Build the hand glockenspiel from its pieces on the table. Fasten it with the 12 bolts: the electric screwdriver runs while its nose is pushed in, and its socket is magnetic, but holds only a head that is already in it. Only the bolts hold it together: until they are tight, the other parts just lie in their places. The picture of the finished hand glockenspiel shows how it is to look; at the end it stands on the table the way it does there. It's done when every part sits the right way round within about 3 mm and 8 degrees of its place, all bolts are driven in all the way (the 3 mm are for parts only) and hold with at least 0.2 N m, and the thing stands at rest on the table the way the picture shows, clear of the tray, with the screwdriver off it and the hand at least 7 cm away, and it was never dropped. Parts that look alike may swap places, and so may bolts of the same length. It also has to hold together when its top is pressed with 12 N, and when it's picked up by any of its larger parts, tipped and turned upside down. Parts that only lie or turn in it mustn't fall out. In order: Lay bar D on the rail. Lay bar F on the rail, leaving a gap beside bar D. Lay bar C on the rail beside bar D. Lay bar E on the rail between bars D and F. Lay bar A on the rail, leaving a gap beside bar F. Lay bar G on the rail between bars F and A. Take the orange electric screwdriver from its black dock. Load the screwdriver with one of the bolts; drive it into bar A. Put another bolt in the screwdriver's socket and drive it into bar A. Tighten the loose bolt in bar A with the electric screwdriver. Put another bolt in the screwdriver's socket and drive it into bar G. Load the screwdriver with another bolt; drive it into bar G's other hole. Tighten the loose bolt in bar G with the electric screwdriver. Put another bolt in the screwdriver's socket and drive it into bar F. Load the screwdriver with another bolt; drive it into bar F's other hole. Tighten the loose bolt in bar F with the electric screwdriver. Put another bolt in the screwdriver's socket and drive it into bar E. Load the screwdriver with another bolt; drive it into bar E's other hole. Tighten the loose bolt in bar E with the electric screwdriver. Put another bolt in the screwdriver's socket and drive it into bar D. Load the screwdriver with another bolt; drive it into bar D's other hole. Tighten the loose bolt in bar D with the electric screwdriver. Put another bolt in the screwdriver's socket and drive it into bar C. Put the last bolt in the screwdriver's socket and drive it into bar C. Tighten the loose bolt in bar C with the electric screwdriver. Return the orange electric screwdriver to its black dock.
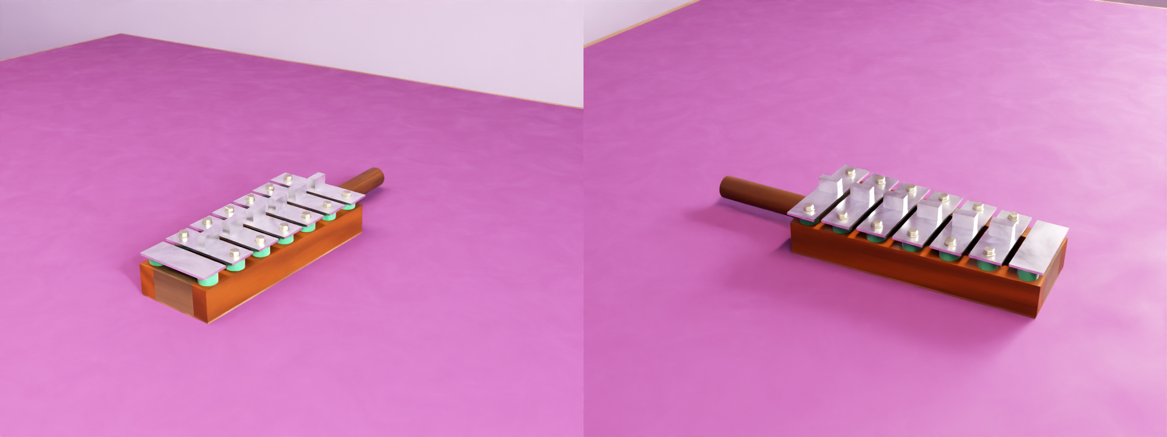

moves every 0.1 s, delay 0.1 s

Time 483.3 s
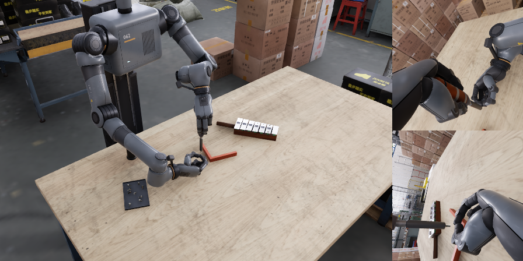C536 R503730515537491592583547471000t518541607i524552608m506544568r487542560e403694537 L504696516502600503485498599021t516473623i525435624m506435625r486457556e511677623

Rt500501500 Li499515495
Li499515495
Li499515495
Li499515495
Li499515495
Li499515495
Li499515495
Li499515495
Lt504469488i499515495
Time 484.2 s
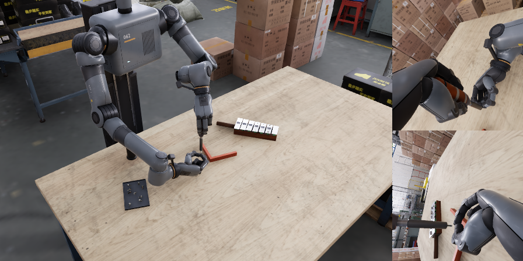C536 R503730516537491592583548471000t518541607i524551608m506544568r487542561e403694537 L504696516502600503485498599021t516473623i525435624m506435625r486457556e511677623

Li499515495
Li499515495
Li499515495
Li499515495
Li499515495
Li499515495
Li499515495
Li499515495
Li499515495
Li499515495
Li499515495
Li499515495
Li499515495
Li499515495
Li499515495
Li499515495
Li499515495
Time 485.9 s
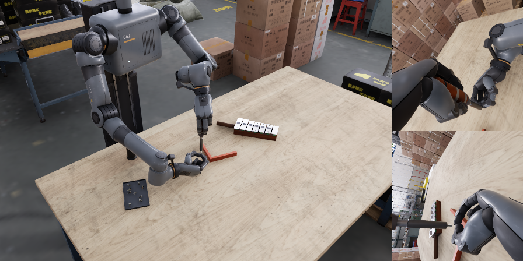C536 R504730516537491592583548471000t518541607i524551608m506544568r487542561e403694537 L504696516502600503485498599021t516473623i525435624m506435625r486457556e511677623

Li499515495
Li499515495
Li499515495
Li499515495
Li499515495
Li499515495
Li499515495
R498499496i500500499m500500501r500499501 L500494501i499515495
R495499489t499499500i500501500m500500504r500499503 L501487502i499515495
R492492484498495500500t500493501i501507501m500500506r500499505 L510487507i499515495
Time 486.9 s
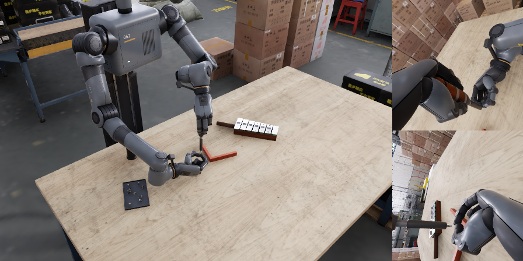C536 R503730515537491592583548471000t518541607i524552608m506544569r487541561e403694536 L504694516501600503485498599021t516473623i525435624m506435625r486457556e511677622

R489482482496490501500t500491501i501508501r500499505 L521492515i499515495
R489469486493484502500m500500503r500500503 L531497523500501500500i499515495
R490458493490478502500 L538501529i499515495
R490451496489475501500 L540502531500501500500i499515495
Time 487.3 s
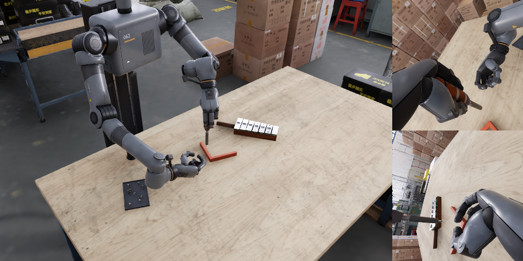C536 R498720508520499598586547483002t518533608i525560609m506544575r487540567e405687526 L514692523502600502486498599021t516473623i525435624m506435625r486457556e515677632

R490449497489474501500 L541502531500502500500i499515495
R490450497489472499500 L542503530i499515495
R489452497489471496500e516463469 L541503530500501500500i499515495
R488458497489471493500e512458468 L541503531i499515495
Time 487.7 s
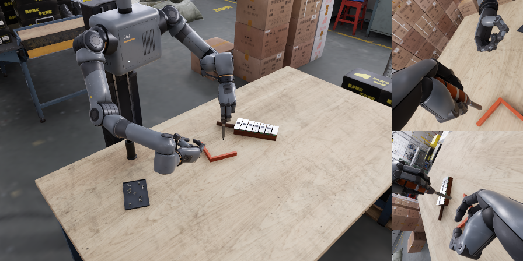C536 R492699507481516597588546510003t518532608i525560609m506544575r487540567e412675513 L533693537502600502488498599021t516473623i525435624m506435625r486457556e519676645

R487464497490471492500e513458473 L541503532501501500500i499515495
R487470498491471491500e515460479 L541503532501501500500i499515495
R487475498491471491500e513461483 L542504531500501500500i499515495
R486480499491471490500e509458483 L542504531500501500500i499515495
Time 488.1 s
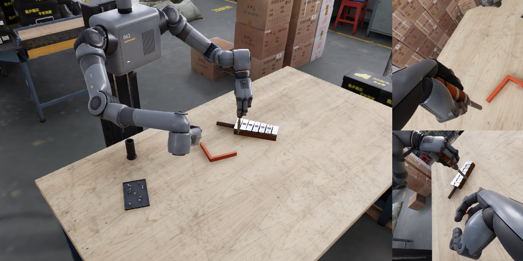C536 R485685505446534577582539541003t518532608i525560609m506544575r487540567e417657503 L551695551502600503490498599021t516473623i525435624m506435625r486457556e521673655

R485483499492471490500e505457485 L542503531i499515495
R484487499493472490500e503460488 L539502530500501500500i499515495
R485490500493472489500e501466491 L537501528i499515495
R485492500493471489500e498471493 L531503524500501499500i499515495
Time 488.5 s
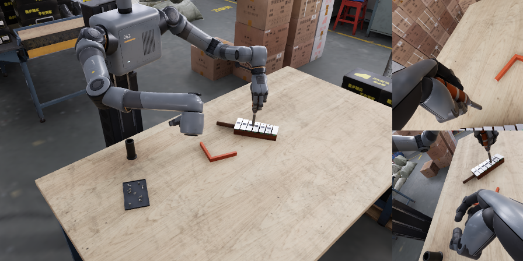C536 R478679503426552543564534569003t518532608i525560609m506544575r487540567e418640498 L569697564501600502492498600021t516473623i525435624m506435625r486457556e523670661

R484494500493471489500e495472494 L524508519i499515495
R483496500496472489500e492472494 L515512512i499515495
R483497499499472488500e491472495 L506512505i499515495e498501500
R482499499502472488500e489475496 L500509501i499515495
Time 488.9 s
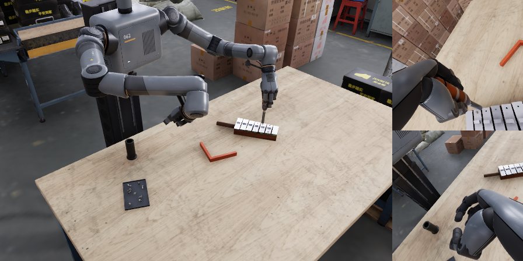C536 R471678502426567505535532588003t518532608i525560609m506544575r487540567e415628495 L578702572502600502492498600021t516473623i525435624m506435625r486457556e523670663

R483499498504472488500e490473497 Li499515495
R481505498506472489500e488483497 L498502500i499515495e501503500
R482505498507472489500e486486498 Li499515495
R482507498508472490500e483490498 Li499515495
